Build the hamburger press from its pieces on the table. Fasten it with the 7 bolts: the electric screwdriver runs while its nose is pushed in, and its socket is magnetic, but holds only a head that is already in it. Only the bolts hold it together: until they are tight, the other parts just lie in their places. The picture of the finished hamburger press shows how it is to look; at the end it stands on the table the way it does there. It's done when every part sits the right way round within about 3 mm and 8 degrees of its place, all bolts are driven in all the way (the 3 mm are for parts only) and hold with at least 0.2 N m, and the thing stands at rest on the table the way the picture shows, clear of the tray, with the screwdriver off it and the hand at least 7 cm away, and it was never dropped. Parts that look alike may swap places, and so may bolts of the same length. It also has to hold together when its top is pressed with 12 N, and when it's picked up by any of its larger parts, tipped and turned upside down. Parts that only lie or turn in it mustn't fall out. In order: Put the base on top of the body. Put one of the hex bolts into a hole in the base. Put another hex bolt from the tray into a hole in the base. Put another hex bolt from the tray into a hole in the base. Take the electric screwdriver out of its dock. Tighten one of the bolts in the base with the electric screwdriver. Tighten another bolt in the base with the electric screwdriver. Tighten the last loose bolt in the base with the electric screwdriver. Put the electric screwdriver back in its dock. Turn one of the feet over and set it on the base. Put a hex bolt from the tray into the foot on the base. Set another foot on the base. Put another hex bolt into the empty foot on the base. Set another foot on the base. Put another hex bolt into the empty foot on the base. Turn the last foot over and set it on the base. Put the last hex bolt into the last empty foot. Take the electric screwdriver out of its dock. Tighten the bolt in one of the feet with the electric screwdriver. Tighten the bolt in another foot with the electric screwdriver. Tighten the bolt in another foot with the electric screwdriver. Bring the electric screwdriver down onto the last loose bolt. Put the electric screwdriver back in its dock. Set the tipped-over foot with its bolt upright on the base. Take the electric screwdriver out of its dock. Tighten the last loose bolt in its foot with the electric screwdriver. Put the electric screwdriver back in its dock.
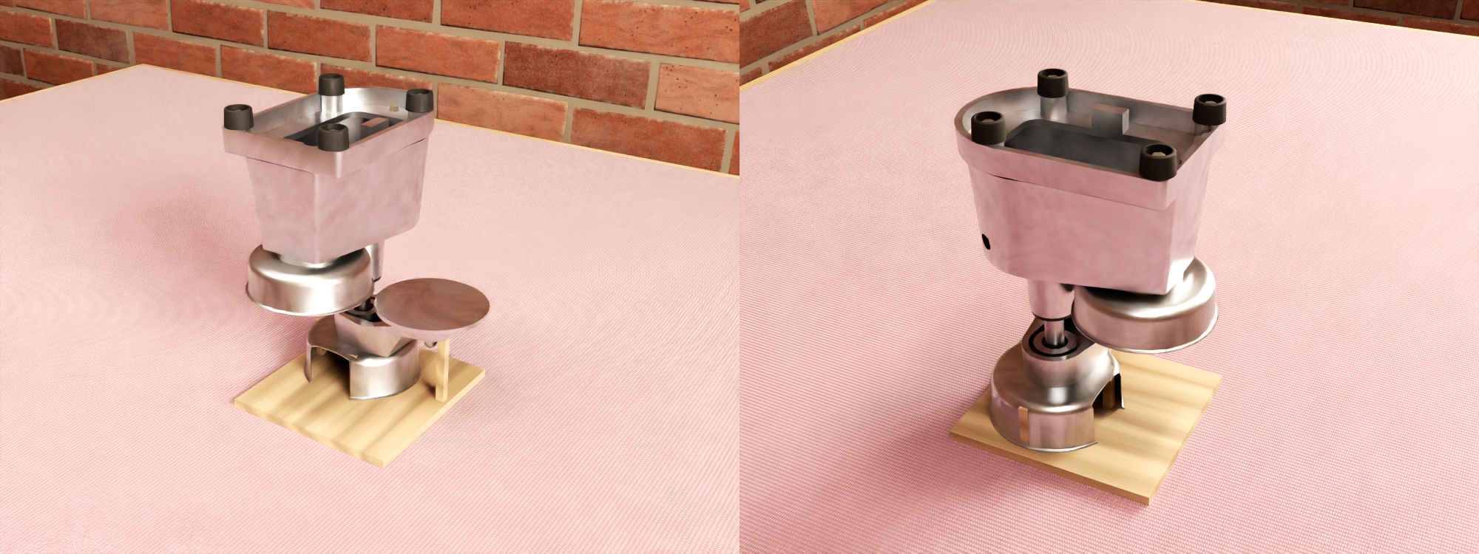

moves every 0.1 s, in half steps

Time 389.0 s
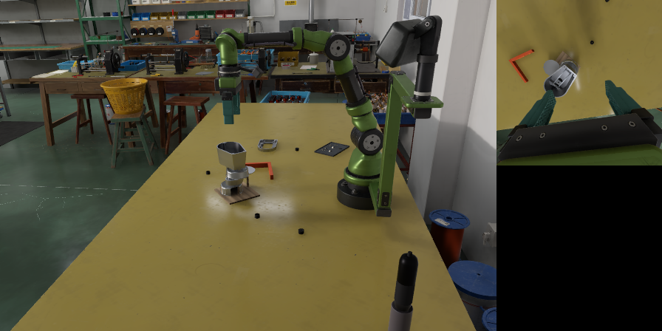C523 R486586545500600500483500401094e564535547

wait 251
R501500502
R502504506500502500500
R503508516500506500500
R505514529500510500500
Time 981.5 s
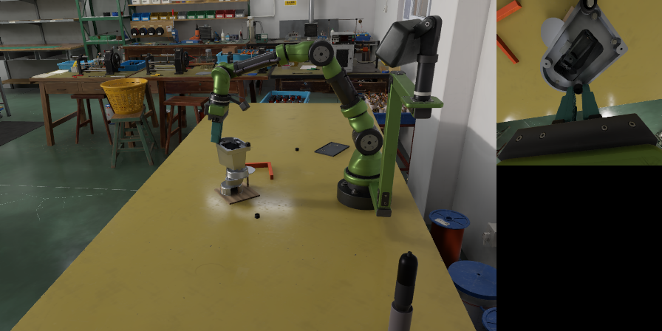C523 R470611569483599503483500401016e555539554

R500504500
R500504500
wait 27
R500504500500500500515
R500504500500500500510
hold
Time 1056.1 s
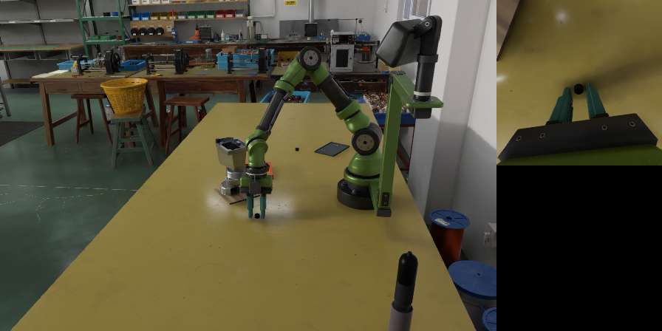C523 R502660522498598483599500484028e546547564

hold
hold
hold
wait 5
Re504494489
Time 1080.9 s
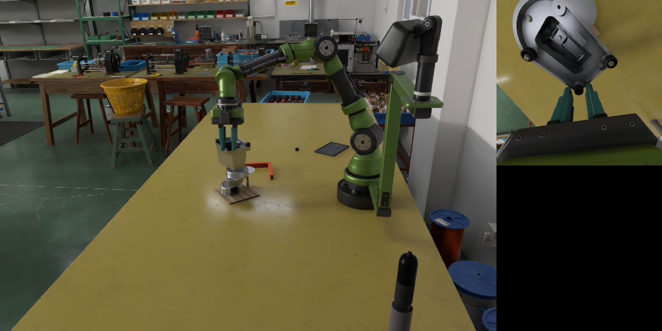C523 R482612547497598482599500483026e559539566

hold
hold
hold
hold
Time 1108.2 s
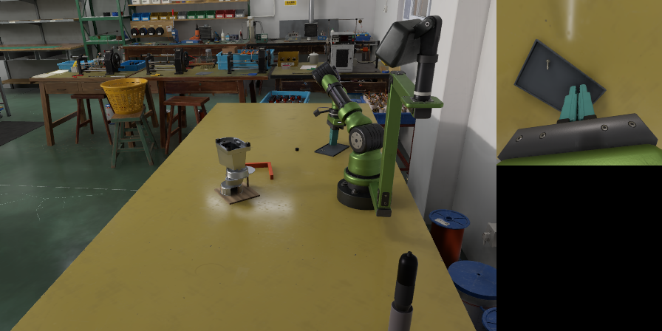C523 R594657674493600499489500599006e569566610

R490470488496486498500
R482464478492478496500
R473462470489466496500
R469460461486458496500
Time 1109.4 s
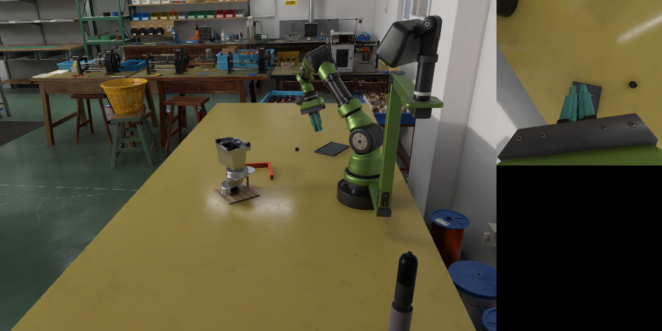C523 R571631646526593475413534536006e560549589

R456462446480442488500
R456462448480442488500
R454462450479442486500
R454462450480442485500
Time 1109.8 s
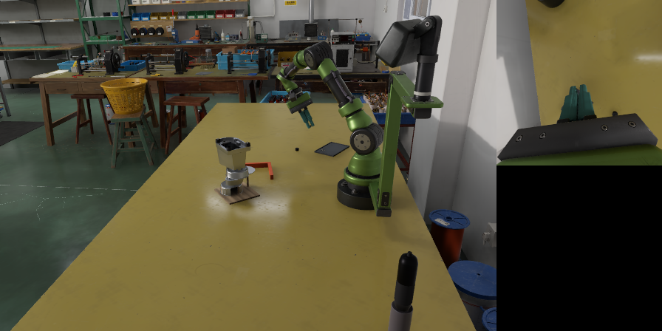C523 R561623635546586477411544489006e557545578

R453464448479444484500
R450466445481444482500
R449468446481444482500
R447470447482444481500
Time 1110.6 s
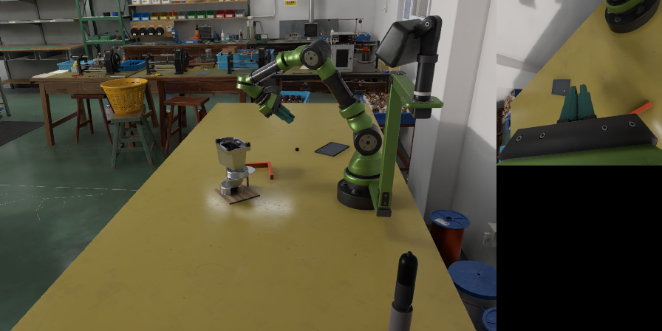C523 R540609612574566509465550421006e552542560

R441474443487446474500
R439476441489446473500
R435478439490446472500
R430480439492446471500
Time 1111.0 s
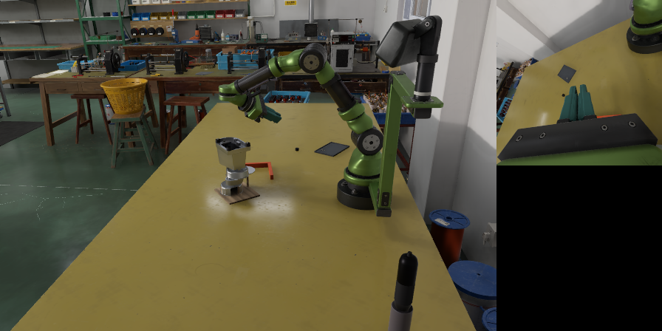C523 R524602598576551539517543411006e548544549

R427482438493446469500
R427486438496446470500
R427488438497448471500
R424490435499450470500
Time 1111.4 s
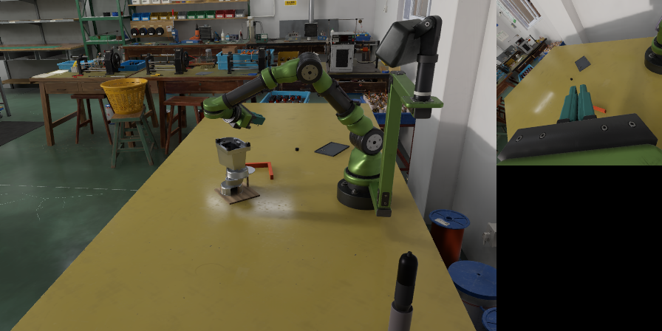C523 R508599584564537567560531426006e543549537

R422492435502452470500
R420494436504452473500
R420498436505454475500
R420500433508454475500
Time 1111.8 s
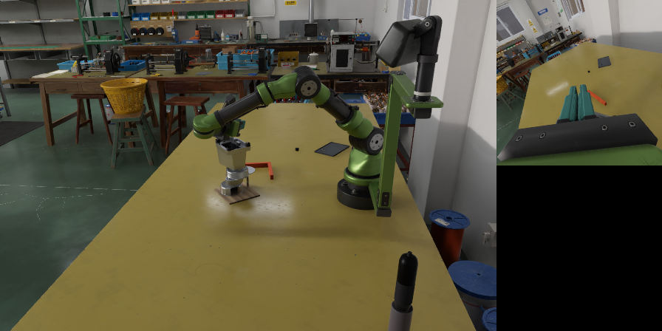C523 R490598569542523588587516454006e539557524

R426502437510458477500
R429504441509462480500
R439504449507468484500
R450506458507474489500
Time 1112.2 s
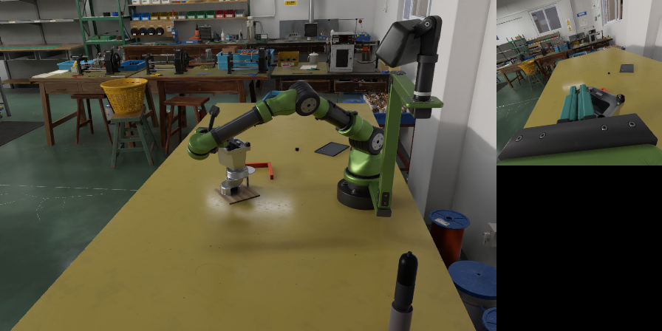C523 R475598555518512598598504481006e536566515

R465504469505482493500
R478502479503488495500
R488502492
R496500498500498500500
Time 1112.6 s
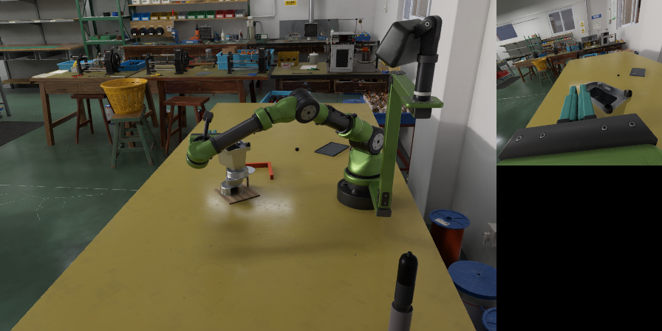C523 R469599550509508599600500491006e535569512

hold
hold
hold
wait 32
R503500500
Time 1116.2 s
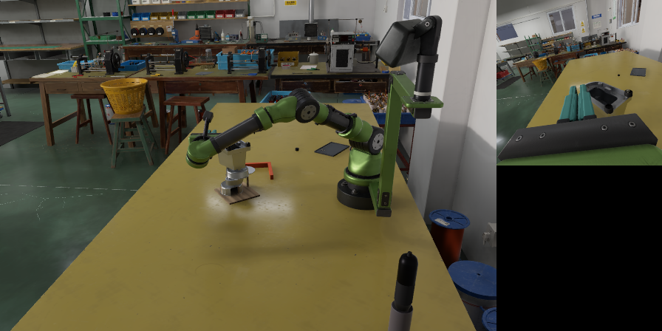C523 R469599551508509599600500492006e536569513

R510502500
R519502498
R530502496
R537502495
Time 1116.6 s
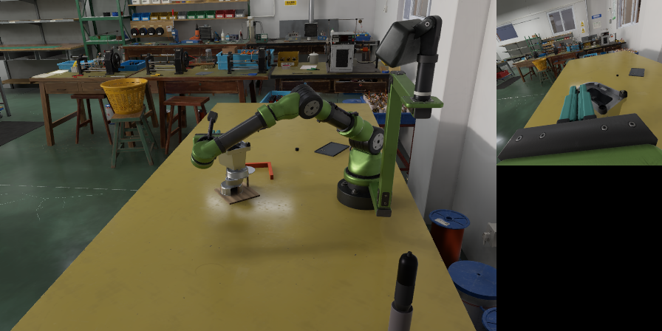C523 R473599550508509599600500492006e538565512

R540506496
R536508497
R529512497
R517514499
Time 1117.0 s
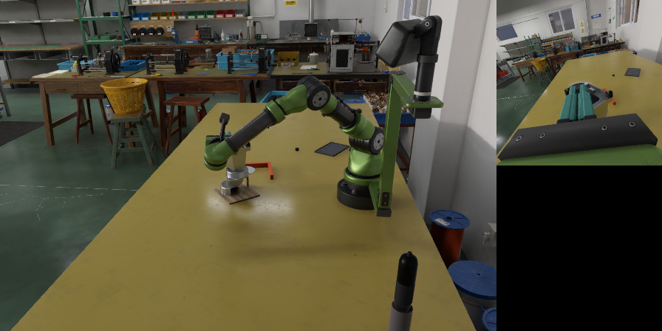C523 R481601549508509599600500492006e543560512

R507514499
R500514500
R500510500
R500504500
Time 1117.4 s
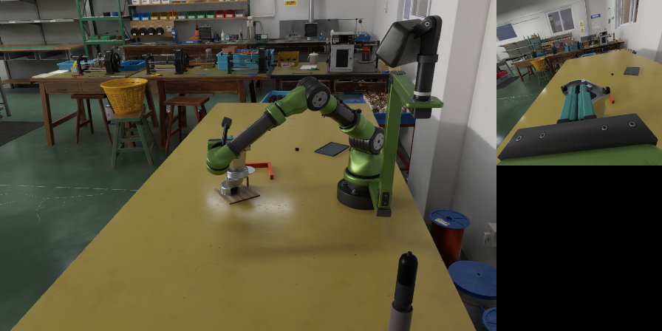C523 R482604549508508599600500491006e542561512

hold
hold
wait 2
Re515510470
hold
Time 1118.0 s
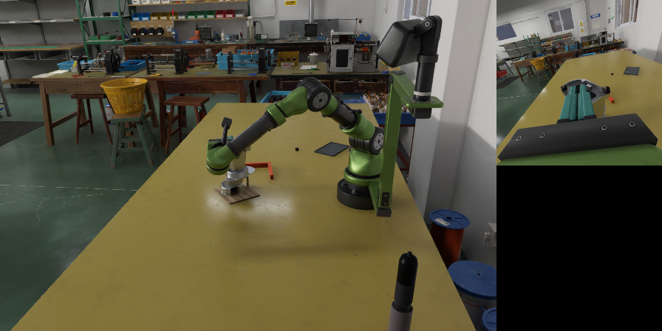C523 R482604550509509599600500491006e543562509

hold
hold
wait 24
R496502498
R493502498
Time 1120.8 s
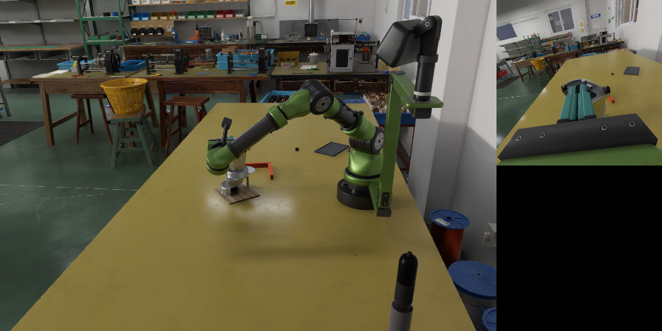C523 R482604549508509599600500492006e544562508

R494502499
hold
R503500497
R509500495
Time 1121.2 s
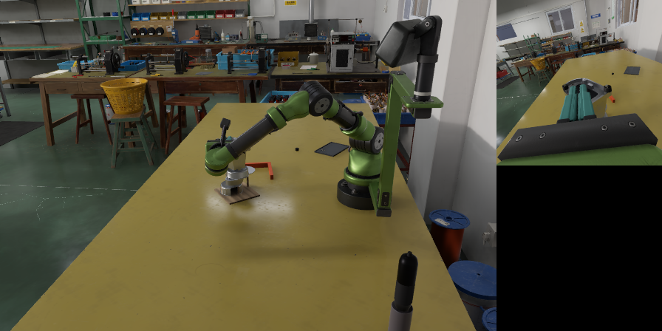C523 R481604549508509599600500492006e543563508

R509500495
hold
R503500503
R505500509
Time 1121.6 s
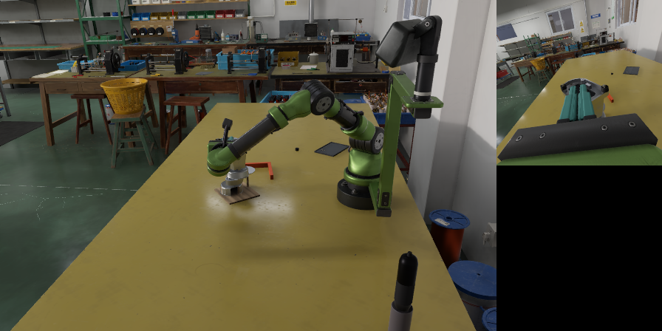C523 R482604548508509599600500492006e544562508

R505500509
hold
R495500504
R491500505
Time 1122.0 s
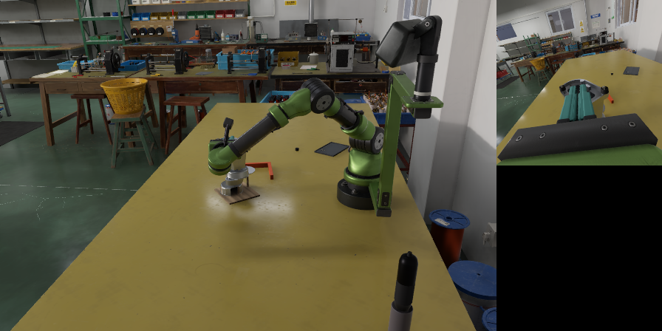C523 R483604550508509599600500492006e544561509

R491500505
hold
R500500497
R504500492
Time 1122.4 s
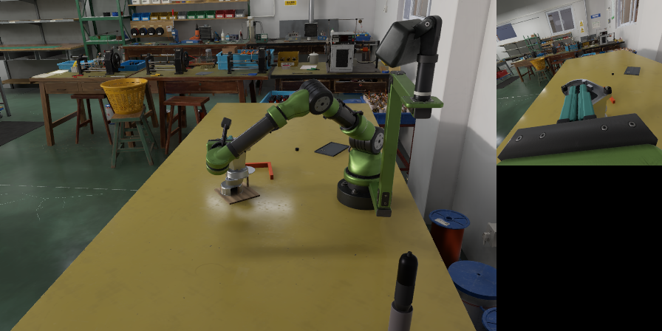C523 R482604550508509599600500491006e543562509

R502500493
hold
hold
R500502500
R500504500
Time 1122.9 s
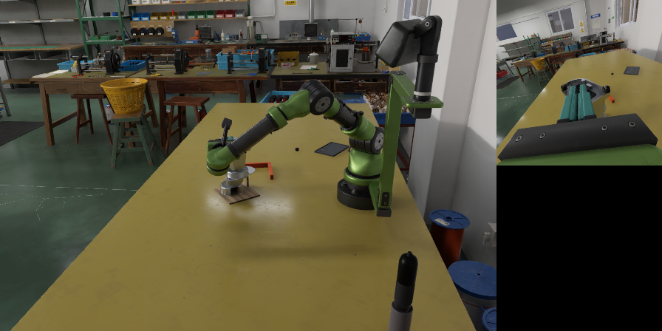C523 R482604549508509599600500491006e544562508

R500506500
R500506500
hold
hold
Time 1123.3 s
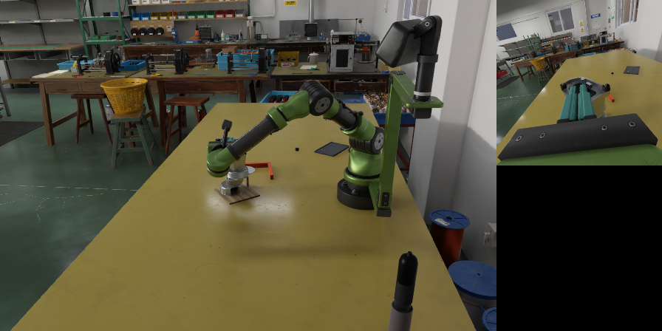C523 R482606549508509599600500492006e543563508

R500500500
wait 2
Re522524454
hold
R499500496500498500500
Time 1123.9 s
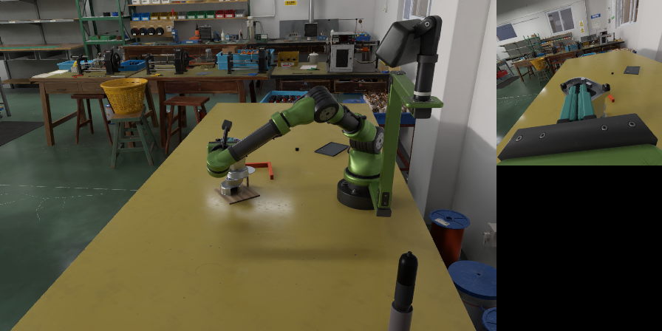C523 R482606549508508599600500492006e546566502

R500500500
hold
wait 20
R500502500
hold
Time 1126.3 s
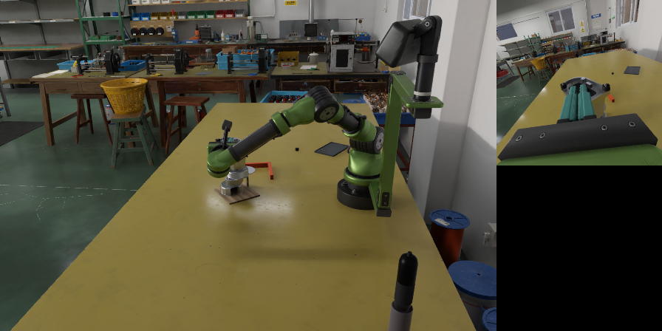C523 R482606549508508599600500492006e546566502

R500502500
hold
R500500500500500500515
R500500500500500500507
hold
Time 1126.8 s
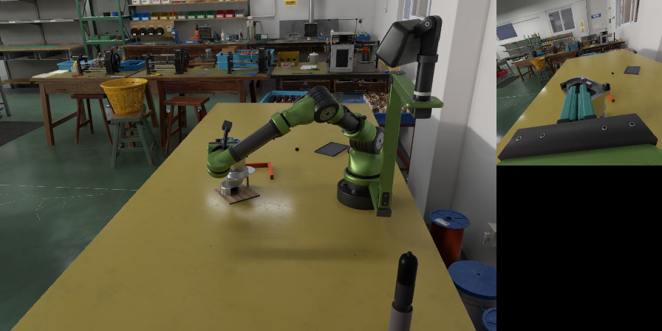C523 R482606549508508599600500492006e546566502

hold
hold
hold
hold
